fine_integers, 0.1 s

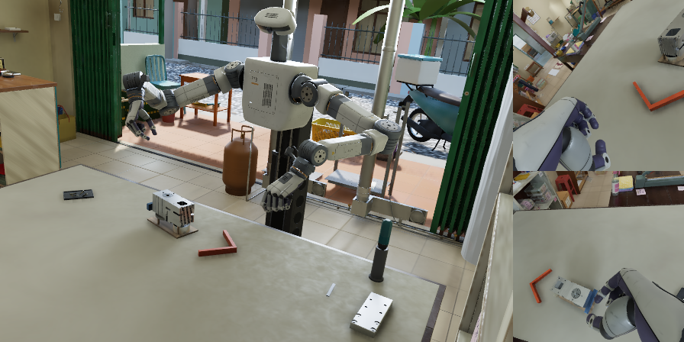R 581 -132 310, -41 55 -73, 91 15 -39, 10, tips 15 29 125, 16 64 125, 6 44 75, -10 40 66, -21 39 60. L 494 444 189, 0 0 -100, -96 27 0, 9, tips 17 -30 106, 18 -64 107, 7 -43 74, -10 -40 66, -21 -39 59. Base. Camera 1477 1260 778, -69 -64 -34, -70 71 9
58092,-13203,31018,-16704,-17105,-1535,971,1529,2900,12480,1551,6387,12516,648,4356,7452,-1002,4029,6602,-2137,3892,5967,49420,44431,18871,-19021,24990,-4,910,1726,-2958,10626,1760,-6438,10741,663,-4299,7393,-956,-4023,6627,-2127,-3902,5939,0,0,0

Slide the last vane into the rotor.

58086,-13207,31021,-16707,-17110,-1530,976,1526,2910,12481,1576,6454,12535,571,4364,7418,-1006,4038,6563,-2104,3906,5934,49074,45658,18808,-20988,23290,-9,901,1727,-2945,10630,1775,-6371,10695,661,-4307,7412,-960,-4022,6639,-2093,-3907,5887,2,-12,-5
